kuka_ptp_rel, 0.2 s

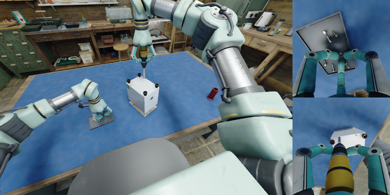R joints 112 22 -99 61 -116 126 9, 598 -178 303, -2 -2 -100, -97 25 1, 31, tips 0 -30 134, 21 10 133, -16 8 131. L joints 74 25 -85 85 -138 105 45, 540 121 4, 0 0 -100, 95 32 0, 14, tips 0 15 133, 13 -8 132, -13 -7 133. Torso joints 295. Base. Head -19 47. Camera 103 -26 570, 65 -22 -73, -32 -95 0

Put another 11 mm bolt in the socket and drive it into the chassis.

R: PTP_REL {A1 0.00, A2 0.02, A3 0.01, A4 0.05, A5 -0.01, A6 0.00, A7 0.03}
R: GRIP(16.3)
R: SET_index({index_x 0.6, index_y -1.0, index_z -0.5})
R: SET_middle({middle_x 0.4, middle_y 1.3, middle_z -0.4})
L: PTP_REL {A1 -0.13, A2 -0.02, A3 -0.01, A4 -0.14, A5 -0.05, A6 -0.15, A7 -0.04}
